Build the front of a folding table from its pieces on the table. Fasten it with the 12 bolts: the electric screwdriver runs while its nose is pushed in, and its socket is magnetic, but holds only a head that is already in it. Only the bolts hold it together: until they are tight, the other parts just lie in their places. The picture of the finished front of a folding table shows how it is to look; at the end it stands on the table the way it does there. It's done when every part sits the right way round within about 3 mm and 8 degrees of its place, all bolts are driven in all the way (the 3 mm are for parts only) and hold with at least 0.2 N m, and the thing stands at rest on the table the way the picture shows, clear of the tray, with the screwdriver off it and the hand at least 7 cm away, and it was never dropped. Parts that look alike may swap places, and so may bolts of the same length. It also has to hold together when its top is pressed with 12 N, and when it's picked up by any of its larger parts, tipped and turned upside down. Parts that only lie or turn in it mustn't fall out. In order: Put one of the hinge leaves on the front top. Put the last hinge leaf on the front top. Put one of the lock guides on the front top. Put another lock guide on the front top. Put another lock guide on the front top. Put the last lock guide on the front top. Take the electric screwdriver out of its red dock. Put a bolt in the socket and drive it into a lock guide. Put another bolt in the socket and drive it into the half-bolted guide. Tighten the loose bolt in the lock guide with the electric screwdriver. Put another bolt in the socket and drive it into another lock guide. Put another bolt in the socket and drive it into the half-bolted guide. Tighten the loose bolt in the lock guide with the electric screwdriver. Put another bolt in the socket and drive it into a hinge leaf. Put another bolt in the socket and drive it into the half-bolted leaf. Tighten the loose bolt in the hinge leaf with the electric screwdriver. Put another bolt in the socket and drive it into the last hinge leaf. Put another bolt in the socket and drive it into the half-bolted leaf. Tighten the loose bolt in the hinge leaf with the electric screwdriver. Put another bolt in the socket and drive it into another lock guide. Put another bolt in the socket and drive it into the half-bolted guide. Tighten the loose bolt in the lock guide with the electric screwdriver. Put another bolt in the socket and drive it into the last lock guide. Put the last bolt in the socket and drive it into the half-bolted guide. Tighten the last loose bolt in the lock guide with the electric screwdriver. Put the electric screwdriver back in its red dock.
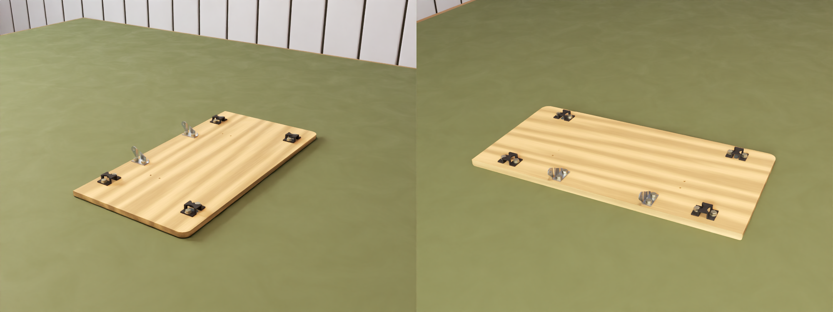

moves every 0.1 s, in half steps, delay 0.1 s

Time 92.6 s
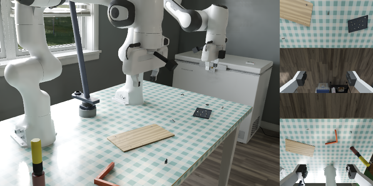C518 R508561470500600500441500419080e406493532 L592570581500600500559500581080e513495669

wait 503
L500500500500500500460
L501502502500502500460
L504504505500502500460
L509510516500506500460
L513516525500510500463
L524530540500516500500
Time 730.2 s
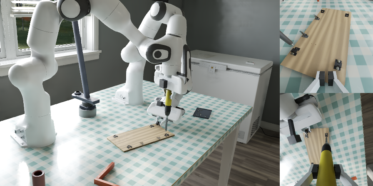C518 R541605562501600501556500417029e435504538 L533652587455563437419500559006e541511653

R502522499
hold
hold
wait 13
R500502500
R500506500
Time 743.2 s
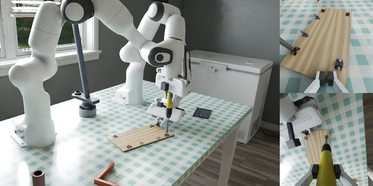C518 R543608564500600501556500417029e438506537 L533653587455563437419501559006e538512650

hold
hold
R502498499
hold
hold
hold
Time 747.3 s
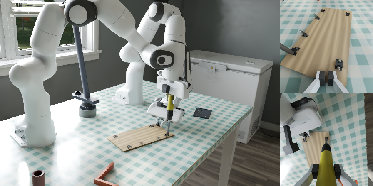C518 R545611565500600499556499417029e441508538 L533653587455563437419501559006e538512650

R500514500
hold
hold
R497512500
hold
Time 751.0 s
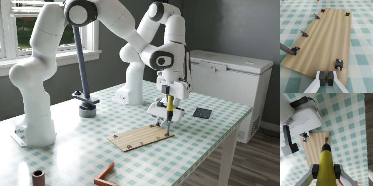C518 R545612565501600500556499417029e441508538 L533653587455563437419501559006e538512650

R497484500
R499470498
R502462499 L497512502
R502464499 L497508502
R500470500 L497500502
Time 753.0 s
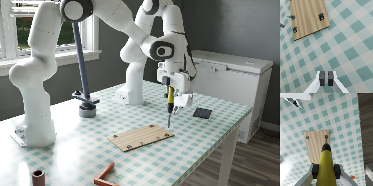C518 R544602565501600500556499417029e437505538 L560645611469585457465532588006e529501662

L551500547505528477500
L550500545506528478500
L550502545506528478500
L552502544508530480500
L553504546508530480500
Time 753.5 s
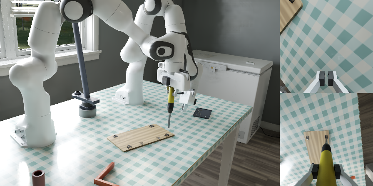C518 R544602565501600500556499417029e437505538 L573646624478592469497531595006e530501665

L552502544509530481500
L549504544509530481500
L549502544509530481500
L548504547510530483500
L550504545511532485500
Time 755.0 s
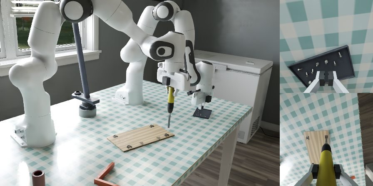C518 R544602565501600500556499417029e437505538 L604651652500600500568500574006e542507665

hold
L500500500
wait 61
L500502500
L500510500e512506506
L500522500e524512512
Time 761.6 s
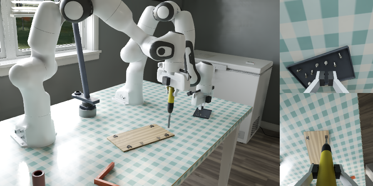C518 R544602565501600500556499417029e437505538 L604651652500600500567500574006e542508664

L498526501
L499518498e520512510
hold
L500502500
hold
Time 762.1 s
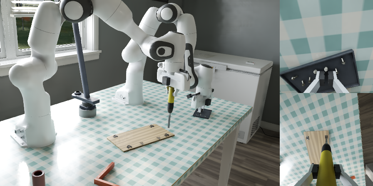C518 R544602565501600500556499417029e437505538 L604656652500600500567500574006e547510667

hold
hold
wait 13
L500502500500500500497
hold
hold
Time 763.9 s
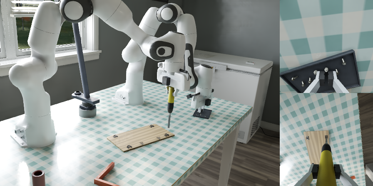C518 R544602565501600500556499417029e437505538 L604656652500600500567500574002e547510667

hold
hold
L500500500500500500497
hold
hold
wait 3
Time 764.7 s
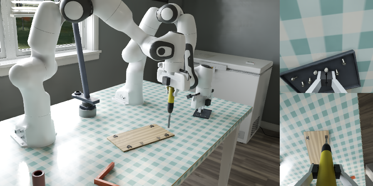C518 R544602565501600500556499417029e437505538 L604656652500600500567500574002e547510667

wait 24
R498498501500504500500 L502496499
R498496504500508500500 L502490499
R497490507500512500500 L499482498498498501500
R496486508500516500500 L492478496496494505500
R494484509500522500500 L482474481494488512500
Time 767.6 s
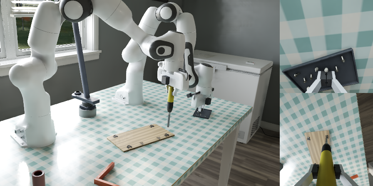C518 R544601566501600500550499413029e436505539 L604654652500600499566501575002e546509667

R493482510500526500500 L470474465493482517500
R492478513500530500500 L462476454492478523500
R492476513500534500500 L457478450491476526500
R492476513500536500500 L454480447490476527500
R492474513500536500500 L453480445491476529500
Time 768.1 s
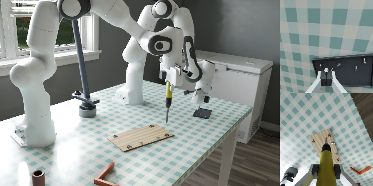C518 R542596569501600500524499403029e433503541 L595648642483598490550517585002e540505670

R492474516500534500500 L451482446494476529500
R492476516500534500500 L451484446494476529500
R492476516502534499500 L451488446494476529500
R492476516502534499500 L451488446495476531500
R492476513500536500500 L450486445498478531500
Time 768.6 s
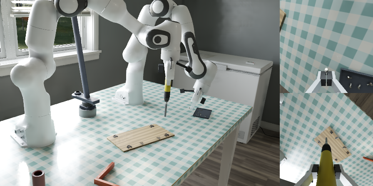C518 R540590573501600500491500400029e430501542 L583643627462590478523532592002e537504669

R494478512500534500500 L452486443498478531500
R495478511501530502500 L453486445499480533500
R494484509501526502500 L453486445499480533500
R493486507500522500500 L451486446502480533500
R496488508500516500500 L451488446502482533500
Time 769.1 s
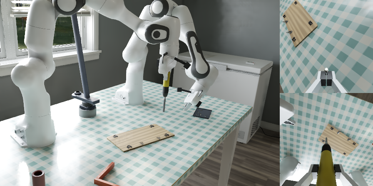C518 R538585576500600500463500407029e427500544 L570640613444577468495535594002e538505666

R497490507500510500500 L451488446502482533500
R497494502500508500500 L452488443503482535500
R498496501 L453486445505484534500
L450488447506486535500
L450488447506486535500
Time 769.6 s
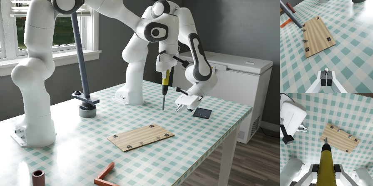C518 R537583577501600500456500410029e426499544 L558636598429559461471526592002e541508663

L450490447506486535500
L451490449506488535500
L452492451506488535500
L455494458505490531500
L461494466504494526500
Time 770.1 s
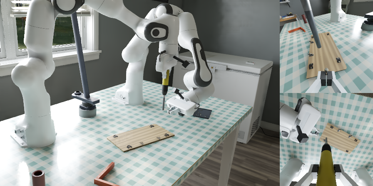C518 R537583577501600500456500410029e426499544 L545633585419537455455509589002e546513658

L470498475505496521500
L477502482503496515500
L485502489
L491502494
hold
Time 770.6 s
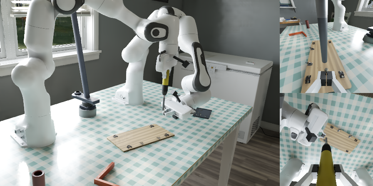C518 R537583577501600500456500410029e426499544 L539633579416527453451501587002e549516656

hold
L500500500
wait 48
R501500502500502500500
R505506506500504500500
R507512510500506500500
R506510508
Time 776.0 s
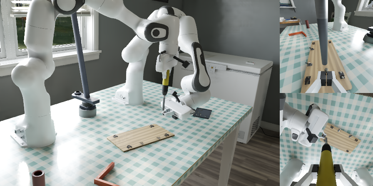C518 R537584577501600500455500411029e427500544 L538633579416527453451501587002e549516655

hold
hold
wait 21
R500500500
R500502500
R500504500500502500500
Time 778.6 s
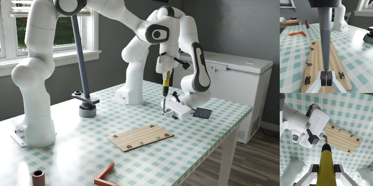C518 R538585579501600500453500412029e428500544 L538633579416527453451501587002e549516655

R500504500
R500502500500504500500
R500502500500508500500
R500502500500512500500
R500500500500514500500
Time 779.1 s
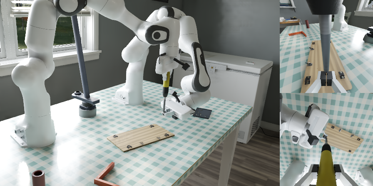C518 R538586579501600500450501413029e428500544 L538633579416527453451501587002e549516655

R500500500500514500500
R500500500500514500500
R500500500500514500500
R500498500500512500500
R500498500500512500500
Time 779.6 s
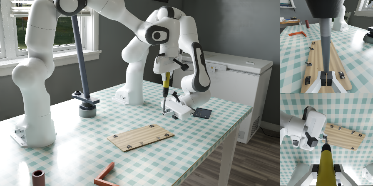C518 R538587579501600500440500420029e428500545 L538633579416527453451501587002e549516655

R500498500500514500500
R500498500500514500500
R500500500500514500500
hold
R500500500500500500500
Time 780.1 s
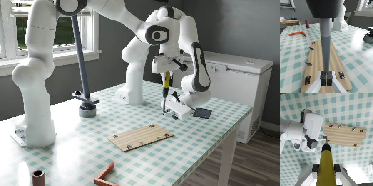C518 R538587579501600500430500429029e428500545 L538633579416527453451501587002e549516655

R500500500500494500500
R500500500500490500500
R500498500500492500500
hold
hold
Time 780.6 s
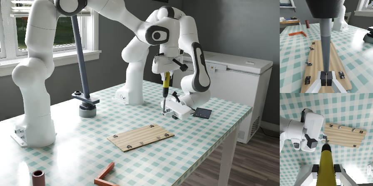C518 R538587579501600500433500426029e428500545 L538633579416527453451501587002e549516655

hold
hold
hold
hold
R500500500
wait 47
L500498500501500502514
R500498500 L500500500501500502510
L500500500500500500500
R500498500
hold
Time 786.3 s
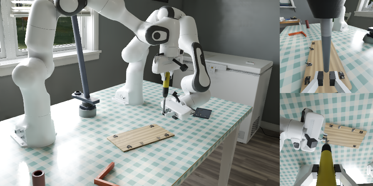C518 R538587579501600500433500426029e428500545 L538633579416527453451500587012e549517655

R499496498
R495494496
R491494494500498500500
R487494492500494500500
R485496489500488500500 L503500500
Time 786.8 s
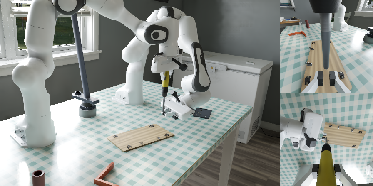C518 R537586578501600500434500425029e427500545 L538633579416527453451500587012e549516655

R485496486500480500500 L507500503
R487500482500472500500 L512502506
R491504477500468500500 L516506508502500496500
R494506475500466500500 L511516509507498490500
R494512475500466500500 L497530510512496482497
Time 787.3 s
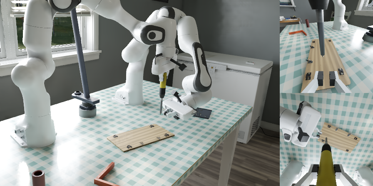C518 R534587573501600500453501412029e423498544 L541634581417529453451500587012e549517656

R495512476500466500500 L477544506514494475505
R497514475498466501500 L462550502518492470500
R499512474498466501500 L456548497518492470500
R499514474500466500500 L462544495516494471500
R500516476500466500500 L476538498512496476500
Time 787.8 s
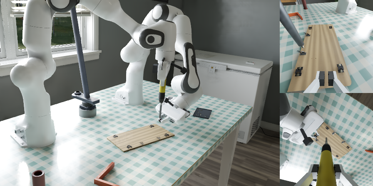C518 R533590567501600500484500401029e423498543 L534646581428552454446500584007e543514652

R501516474500468500500 L486530498510496483500
R502514476500468500500 L493522500507498490500
R501514477500466500500 L496514501504500495500
R499518478500466500500
R498518477500466500500
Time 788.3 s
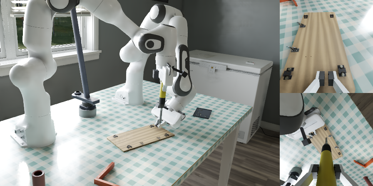C518 R533595560501600500516500401029e424498541 L531652581435563456444500583007e540514648

R498518477500466500500 L500500500
R499520478499466498500
R499522481499468498500
R498518487500472500500
R500514493500478500500
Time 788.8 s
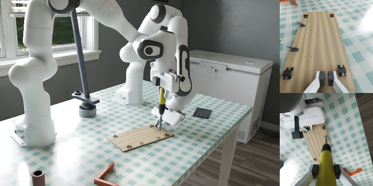C518 R533600555501600500543500410029e425499539 L531652581436563456444500583007e541514648

R499514496500482500500
R498512497500488500500
R499508498
R500504500
hold
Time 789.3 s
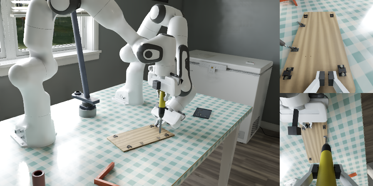C518 R533604554501600501555500417029e427499538 L531652581436563457444500583007e541514648

hold
hold
hold
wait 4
R500498500500498500500
hold
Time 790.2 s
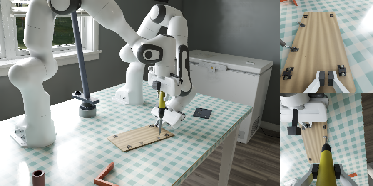C518 R533604554501600500555500417029e427499538 L531652581436563457444500583007e541514648

hold
hold
hold
hold
hold
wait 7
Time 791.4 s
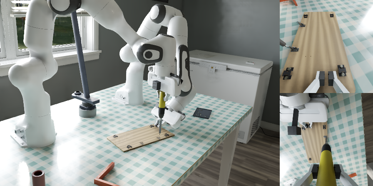C518 R533604554501600500556500417029e427499538 L531652581436563457444500583007e541514648

hold
hold
hold
hold
hold
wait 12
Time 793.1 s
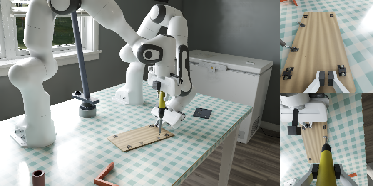C518 R533604554501600500556500417029e427499538 L531652581436563457444500583007e541514648

hold
hold
hold
hold
hold
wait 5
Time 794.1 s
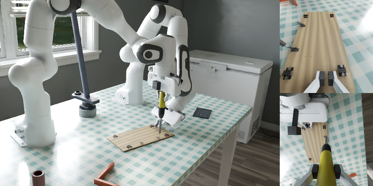C518 R533604554501600501556500417029e427499538 L531652581436563457444500583007e541514648

hold
hold
hold
hold
hold
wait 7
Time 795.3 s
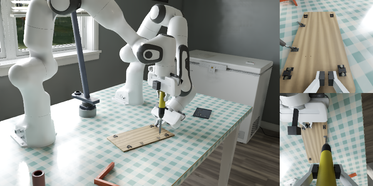C518 R533604554501600501556500417029e427499538 L531652581436563457444500583007e541514648

hold
hold
hold
hold
hold
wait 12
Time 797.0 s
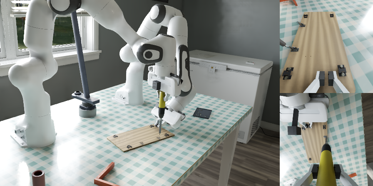C518 R533604554501600501556500417029e427499538 L531652581436563457444500583007e541514648

hold
hold
hold
hold
hold
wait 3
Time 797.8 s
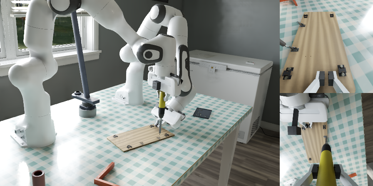C518 R533604554501600501556500417029e427499538 L531652581436563457444500583007e541514648

hold
hold
hold
hold
hold
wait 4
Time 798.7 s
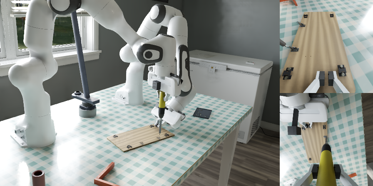C518 R533604554501600501556500417029e427499538 L531652581436563457444500583007e541514648

hold
hold
hold
hold
hold
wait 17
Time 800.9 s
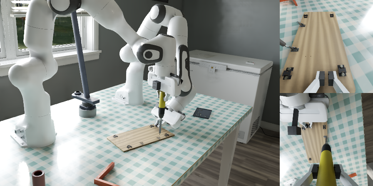C518 R533604554501600500556500417029e427499538 L531652581436563457444500583007e541514648

hold
hold
hold
hold
hold
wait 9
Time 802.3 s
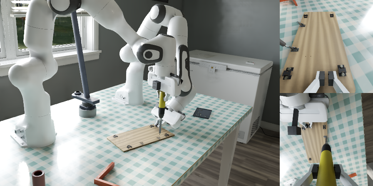C518 R533604554501600500556500417029e427499538 L531652581436563457444500583007e541514648

hold
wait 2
R500506500
R500520500
R500530500
R500522500
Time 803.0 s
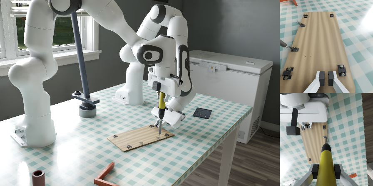C518 R533606554501600500556500417029e428500538 L531652581436563457444500583007e541514648

hold
hold
hold
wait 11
R500498500501500502500
R502498499
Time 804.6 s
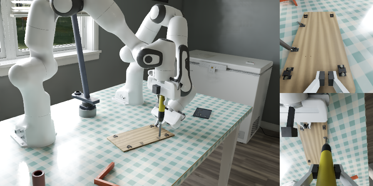C518 R533609554501600501556500417029e429501538 L531652581436563457444500583007e541514648

hold
hold
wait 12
R500502500
R500506500
R500508500
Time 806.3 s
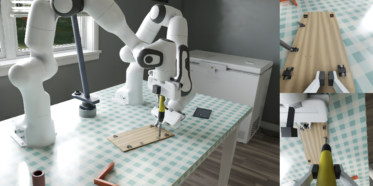C518 R533609554500600501556501417029e430501538 L531652581436563457444500583007e541514648

hold
hold
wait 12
R500500500
R500504500
hold
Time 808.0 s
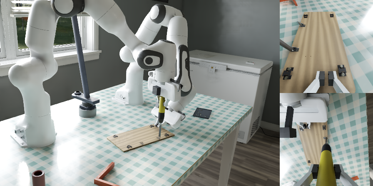C518 R533610554500600501556501417029e430501538 L531652581436563457444500583007e541514648

hold
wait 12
L500502500
L500504500
L500506500
L500506500
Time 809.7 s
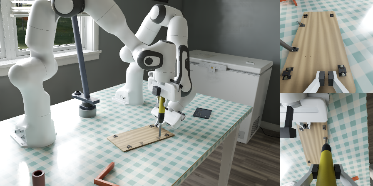C518 R533611554500600501556501417029e430501537 L531653581436563457444500583007e541515648

L500504500
L500506500
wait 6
L498504501
hold
hold
L500504500
hold
hold
R500502500
R498504501 L498506501
R498508501
R498510501
